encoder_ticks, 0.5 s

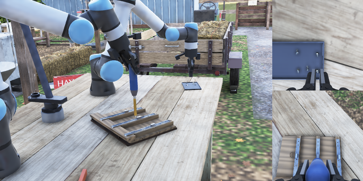R joints 31 -5 119 138 80 -21, 407 -7 256, 26 36 -90, 81 -59 0, 31. L joints -44 18 113 131 90 -27, 529 687 70, -1 -1 -100, -30 95 0, 6. Camera 804 -1100 524, -32 90 -30, 95 32 -5
2400,1988,3398,3616,2958,1810,31,1546,2249,3339,3536,3073,1744,6

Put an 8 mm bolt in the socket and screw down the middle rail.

2404,1990,3398,3617,2966,1817,0,1547,2248,3340,3537,3073,1744,8
